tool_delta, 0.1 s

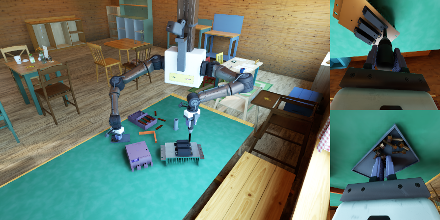R -361 1008 1212, 2 100 5, -89 0 45, 10. L 174 749 1048, 0 100 0, 85 0 53, 37. Base. Camera 1024, 0 53 85, 100 0 0

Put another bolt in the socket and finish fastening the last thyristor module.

R500500501500500500501 L500500501500500500464
